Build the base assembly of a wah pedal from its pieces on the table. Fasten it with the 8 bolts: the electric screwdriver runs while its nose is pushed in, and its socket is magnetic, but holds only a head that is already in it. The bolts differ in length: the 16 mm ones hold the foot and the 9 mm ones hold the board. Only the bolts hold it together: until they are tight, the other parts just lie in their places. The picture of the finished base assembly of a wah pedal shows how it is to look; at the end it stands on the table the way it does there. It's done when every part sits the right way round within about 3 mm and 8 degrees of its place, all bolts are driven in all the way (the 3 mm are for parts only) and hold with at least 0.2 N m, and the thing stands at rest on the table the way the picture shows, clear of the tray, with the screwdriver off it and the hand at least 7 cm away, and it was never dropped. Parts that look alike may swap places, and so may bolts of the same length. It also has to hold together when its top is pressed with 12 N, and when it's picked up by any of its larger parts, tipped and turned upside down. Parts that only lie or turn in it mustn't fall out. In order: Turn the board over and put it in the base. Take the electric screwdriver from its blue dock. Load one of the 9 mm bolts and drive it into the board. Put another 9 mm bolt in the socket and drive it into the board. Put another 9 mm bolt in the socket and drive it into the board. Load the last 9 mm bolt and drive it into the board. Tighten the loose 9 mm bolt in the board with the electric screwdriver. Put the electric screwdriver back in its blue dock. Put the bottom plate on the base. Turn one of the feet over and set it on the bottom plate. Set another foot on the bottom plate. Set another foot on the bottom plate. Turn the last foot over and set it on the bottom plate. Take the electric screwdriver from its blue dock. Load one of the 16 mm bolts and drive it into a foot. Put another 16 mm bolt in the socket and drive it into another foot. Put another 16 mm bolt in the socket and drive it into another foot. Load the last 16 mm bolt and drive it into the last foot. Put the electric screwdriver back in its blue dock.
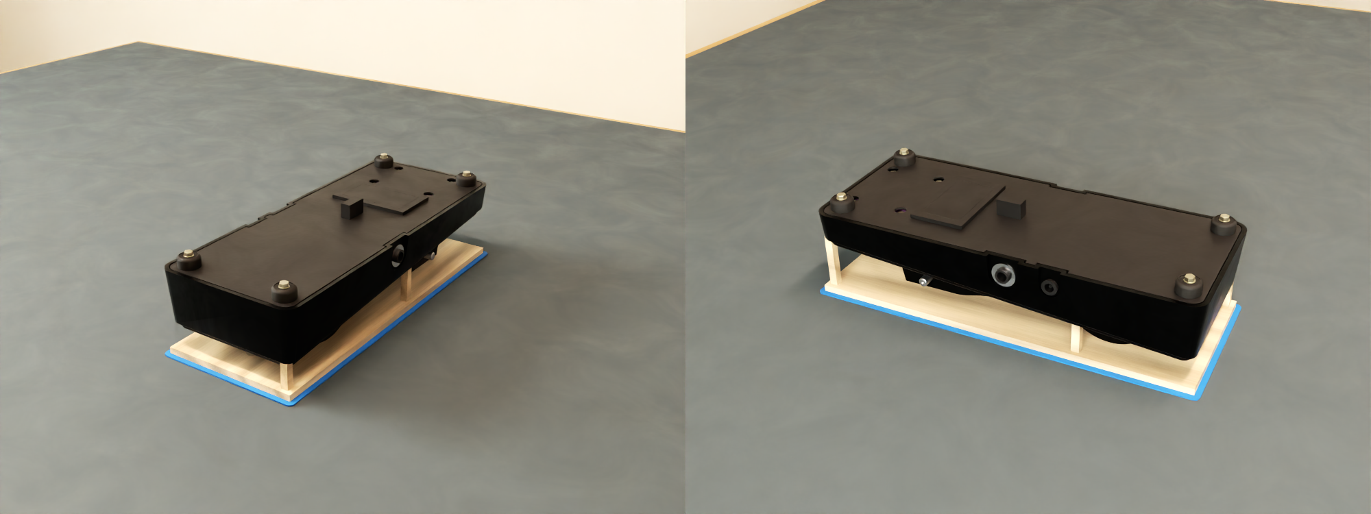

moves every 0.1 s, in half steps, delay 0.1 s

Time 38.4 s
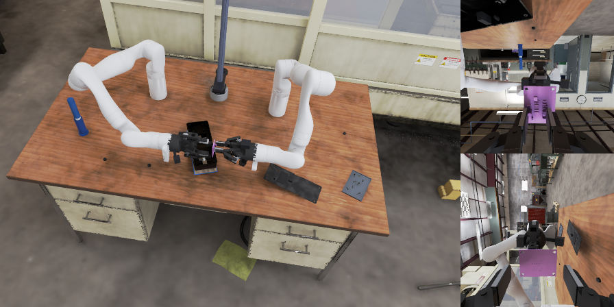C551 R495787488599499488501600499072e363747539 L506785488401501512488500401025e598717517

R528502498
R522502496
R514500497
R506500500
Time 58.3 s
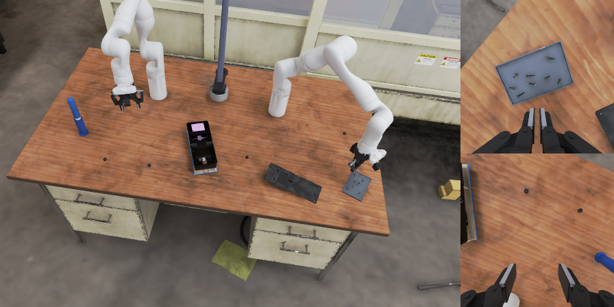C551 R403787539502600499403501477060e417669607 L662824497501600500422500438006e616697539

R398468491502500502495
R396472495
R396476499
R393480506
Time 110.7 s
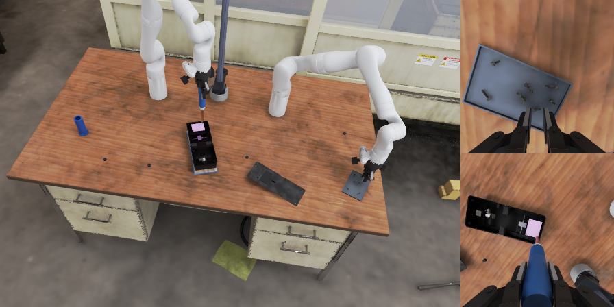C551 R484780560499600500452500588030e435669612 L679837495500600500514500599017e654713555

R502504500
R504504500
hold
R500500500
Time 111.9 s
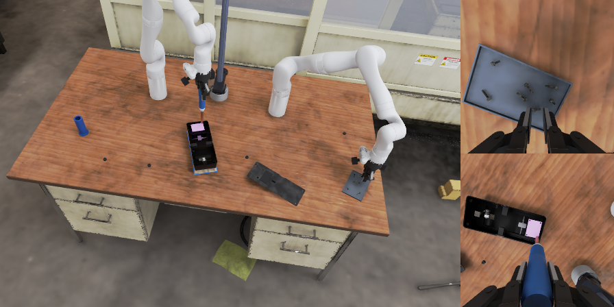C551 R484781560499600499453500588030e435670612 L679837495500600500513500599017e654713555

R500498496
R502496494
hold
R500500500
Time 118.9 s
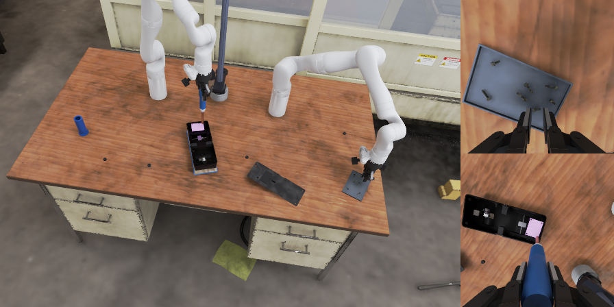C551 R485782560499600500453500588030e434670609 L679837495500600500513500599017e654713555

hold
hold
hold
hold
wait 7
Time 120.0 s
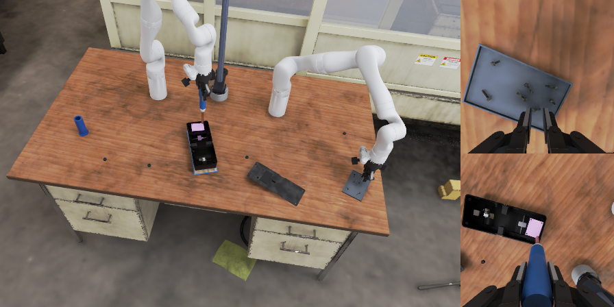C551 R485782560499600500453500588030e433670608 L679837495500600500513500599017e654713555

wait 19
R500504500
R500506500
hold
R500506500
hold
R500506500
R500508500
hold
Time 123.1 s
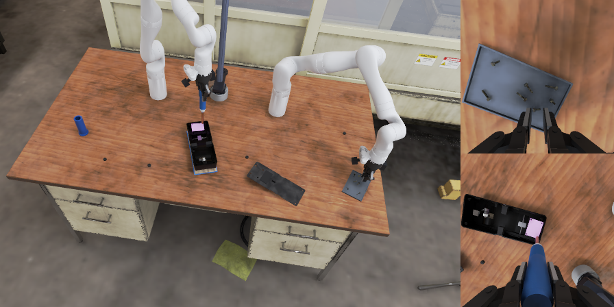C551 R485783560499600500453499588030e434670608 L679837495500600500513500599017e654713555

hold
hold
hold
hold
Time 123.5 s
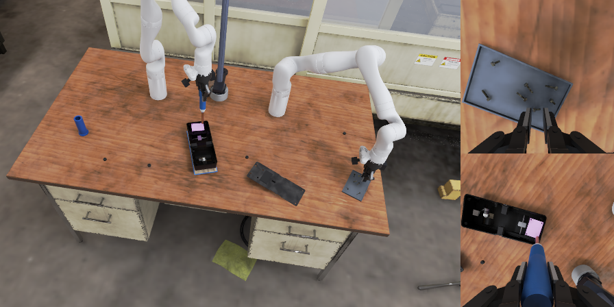C551 R485783560499600500453499588030e434670608 L679837495500600500513500599017e654713555

hold
hold
hold
hold
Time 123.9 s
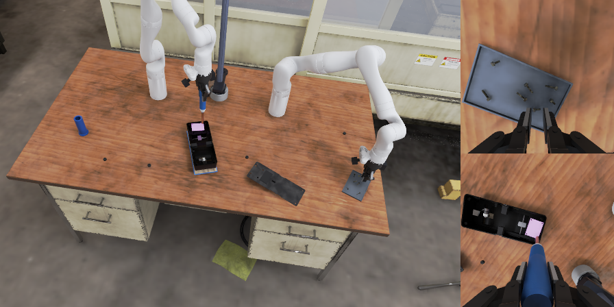C551 R485783560499600500453499588030e434670608 L679837495500600500513500599017e654713555

hold
hold
hold
hold
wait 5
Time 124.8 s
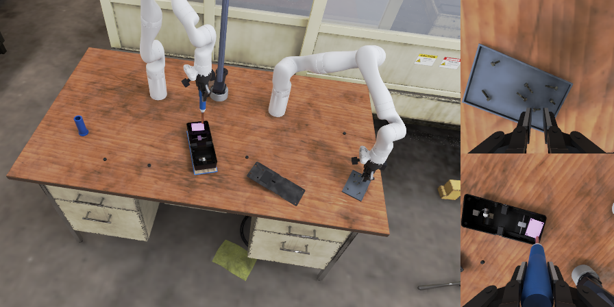C551 R485783560499600500453499588030e434670608 L679837495500600500513500599017e654713555

hold
hold
hold
hold
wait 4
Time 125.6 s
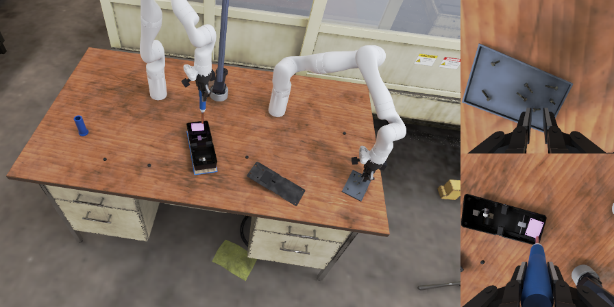C551 R485783560499600500453499588030e434670608 L679837495500600500513500599017e654713555

hold
hold
hold
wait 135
R500496500 L500506500500502500500
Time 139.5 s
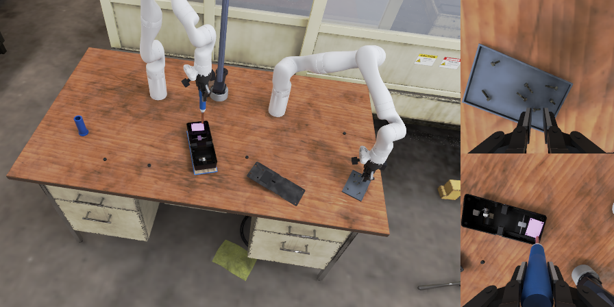C551 R485783560499600500453500588030e434670608 L679837495500600500513500599017e654713555

R500484502 L500512500500504502500
R500472502 L500516502
R502458500 L500514502500502500493
R502466498 L500510500
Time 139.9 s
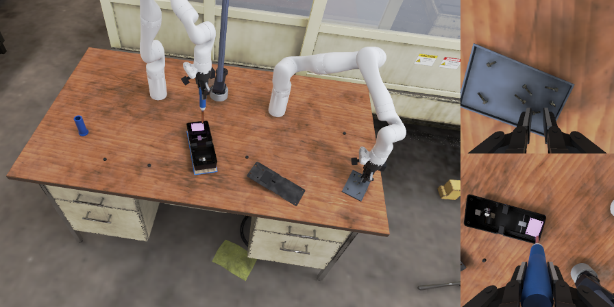C551 R485778560500600500453500588030e432669610 L679839496499600500515500599016e656715555

R500478500 L498506500500500500500
R498488500
hold
hold
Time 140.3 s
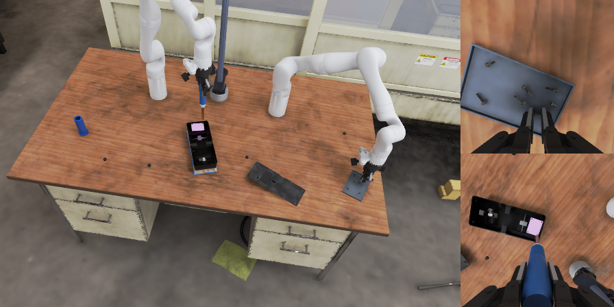C551 R485775560499600500453500588030e431669611 L679840495499600500515500599010e655715555

hold
hold
hold
hold
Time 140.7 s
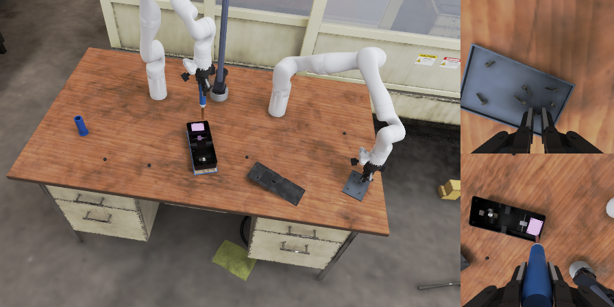C551 R485775560499600500453500588030e431669611 L679840495499600500515500599010e655715555

hold
hold
hold
hold
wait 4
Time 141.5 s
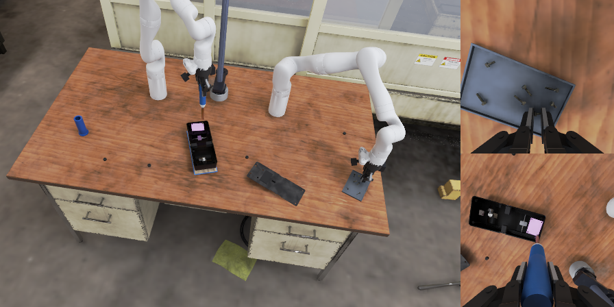C551 R485775560499600500453500588030e431669611 L679840495499600500515500599010e655715555

hold
hold
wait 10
L500504500500500500507
hold
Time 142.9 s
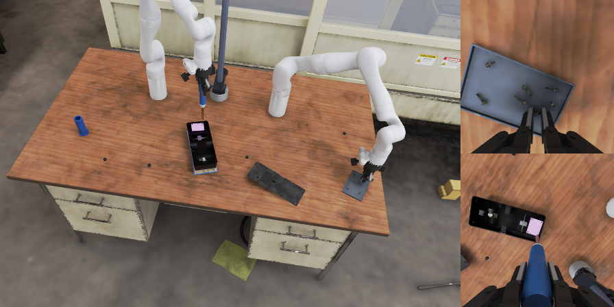C551 R485775560499600500453500588030e431669611 L679840495499600500515500599010e655715555

hold
hold
hold
hold
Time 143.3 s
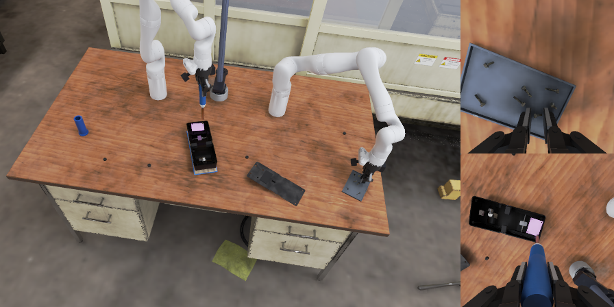C551 R485775560499600500453500588030e431669611 L679840496499600500515500599017e656715555

L500496500
L500486500
L500480500
L500482498
L500490498
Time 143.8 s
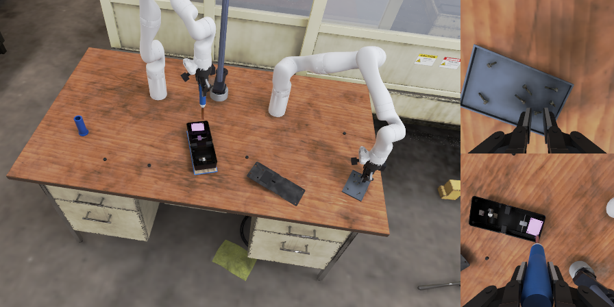C551 R485775560499600500453500588030e431669611 L679838495499600500515500599017e655713556

hold
hold
hold
hold
hold
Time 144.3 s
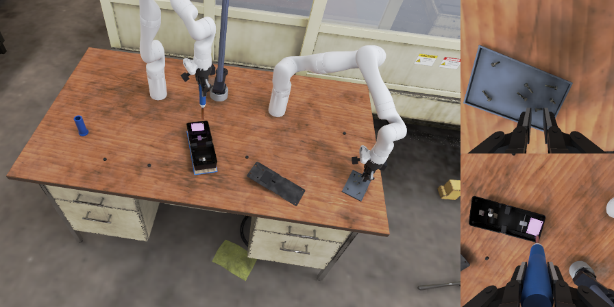C551 R485775560499600500453500588030e431669611 L679837495499600500515500599017e655713556

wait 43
L500504502
L502510502500498500500
L504516502
L502516502500498500500
L500512500
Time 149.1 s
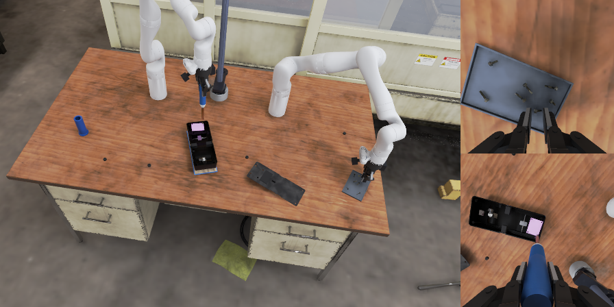C551 R485775560499600500453500588030e431669611 L680839495499600500514500599017e655715555

hold
hold
hold
L500500500500500500493
hold
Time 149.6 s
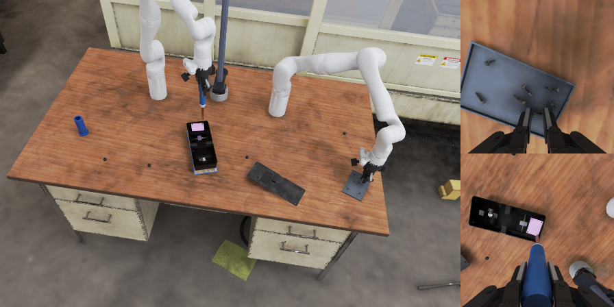C551 R485775560499600500453500588030e431669611 L680840496499600500514500599017e656715555

hold
hold
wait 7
L500496500
L500486498
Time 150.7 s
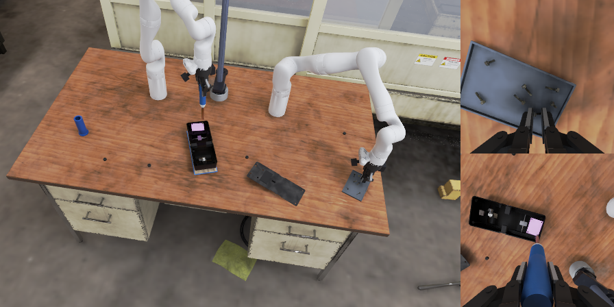C551 R485775560499600500453500588030e431669611 L680840496499600500514500599011e656715555

L502486494
L505496488
L505510490
L502512494
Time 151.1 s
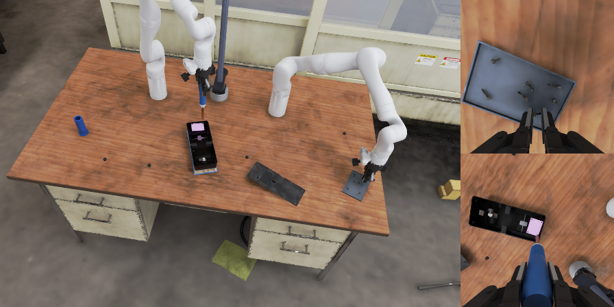C551 R485775560499600500453500588030e431669611 L680839494499600500514500599011e655716554

L502510500
L500506500
hold
hold
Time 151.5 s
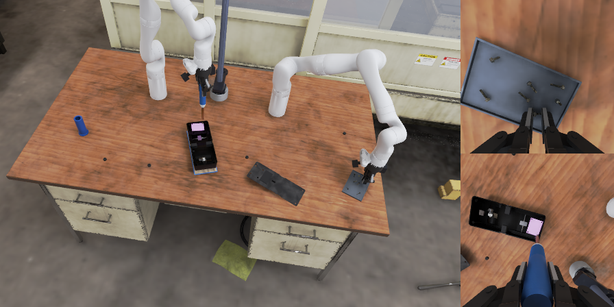C551 R485775560499600500453500588030e431669611 L680840494499600500514500599011e656716554

hold
hold
hold
L500500500500500500505
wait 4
L500490500500496500500
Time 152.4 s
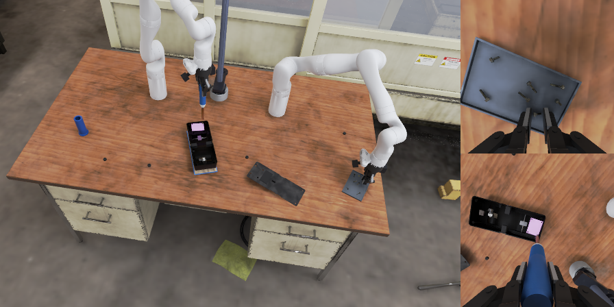C551 R485775560499600500453500588030e431669611 L680840494499600500514500599016e656716554

L500480502500488500500
L502478502500474500500
L500488502500458500497
L500498502500448500500
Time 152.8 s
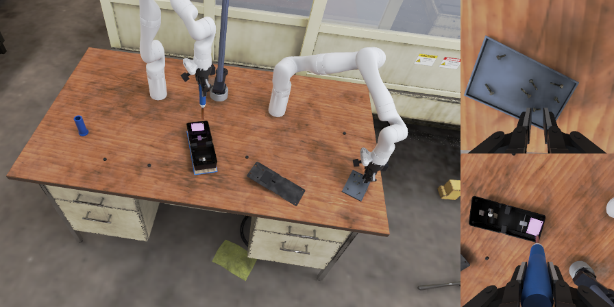C551 R485775560499600500453500588030e431669611 L680837494499600500501500600016e654714554

L502496502500442500496
L500500504502440500506
L500502504500440500508
L498502504500442500500
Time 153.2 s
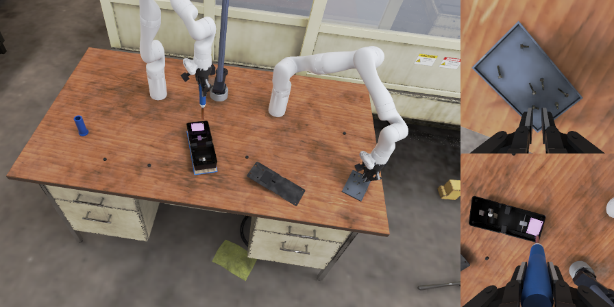C551 R485775560499600500453500588030e431669611 L680837495499600500459500591011e650712551

L502502504500440500500
L502502502500440500500
L502500504500440498497
L500498504500442498500
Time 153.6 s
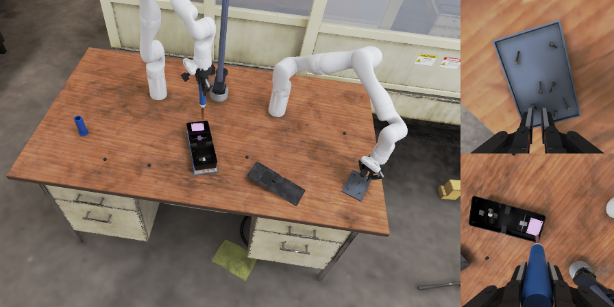C551 R485775560499600500453500588030e431669611 L680837496499600500424500565006e647711549

L500500504500442500500
L500502504500446500500
L500502504500452500500
L498500500500464500500
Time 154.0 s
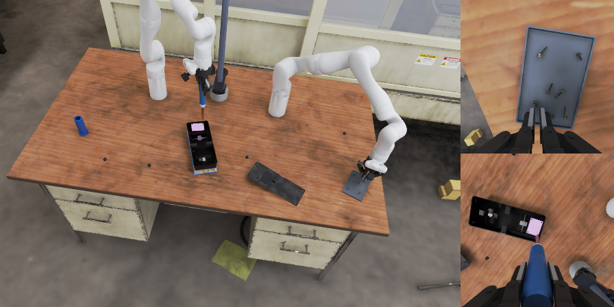C551 R485775560499600500453500588030e431669611 L680837497500600500406500534006e644710547

L502500502500474500500
L502500502
L500500502500496500500
hold
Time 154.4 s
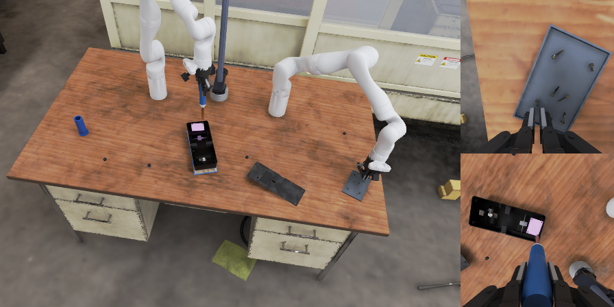C551 R485775560499600500453500588030e431669611 L680837497500600499401500514006e643709546

hold
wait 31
L500502498500502500500
L500508498500508500500
L500514498500510500500
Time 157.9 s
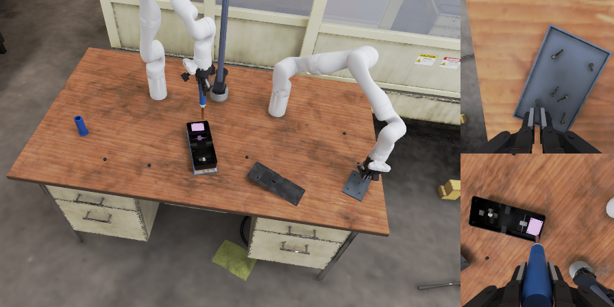C551 R485775560499600500453500588030e431669611 L680838496500600500401500516006e643710545

L502518500500508500500
L500514500
hold
L500502500
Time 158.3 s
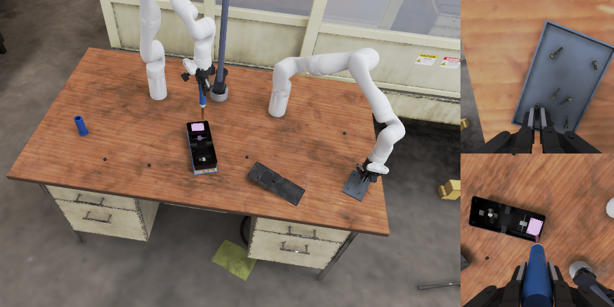C551 R485775560499600500453500588030e431669611 L680840497500600500402500520006e644711545

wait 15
L500502500500500500497
hold
hold
hold
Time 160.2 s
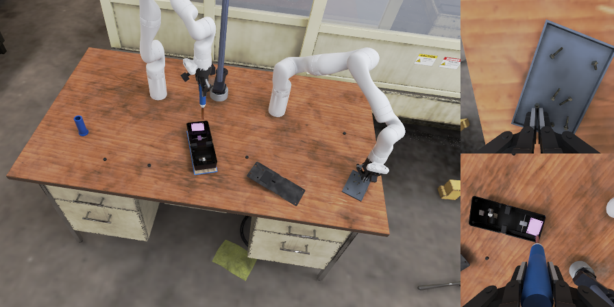C551 R485775560499600500453500588030e431669611 L680840496500600499402500520002e644711545

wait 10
R504500498500498500500 L498500500
R515502491498490496500 L496486502500502502500
R527506482499478492500 L486470503500506504500
R546510469497464486500e502506468 L466462506500516506500
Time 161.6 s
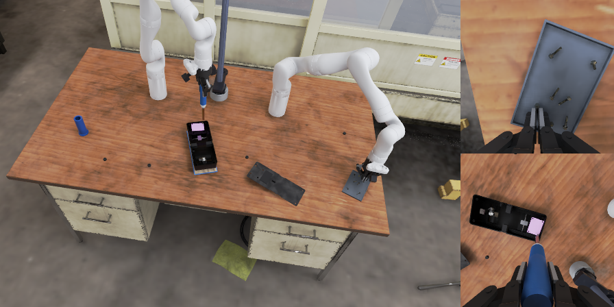C551 R487776559501600499448501585030e432669609 L680839497499600499402499521002e643709546

R561514458493452479500e495508452 L435472511501528512500
R570512451492446477500e490510441 L413488518501538518500
R570512451490444477500e487514435 L404494519499544520500
R572512447486442475500e481518428 L398498521496546522500
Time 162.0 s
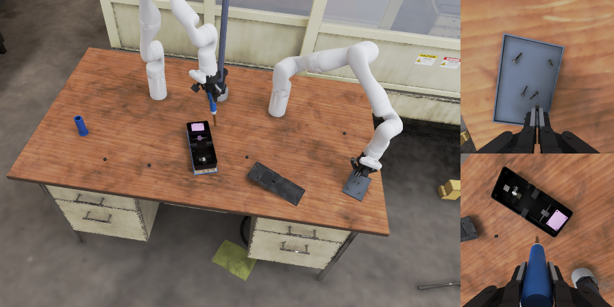C551 R500779550515599498423513562030e432672597 L666834499490599501410491542002e643704551

R572514447482442475500e474524418 L396498521494546522500
R574514443480442474500e471534406 L394500520494546524500
R578516445478442476500e469544396 L390500518492546524500
R574516445476446476500 L392502522490544523500
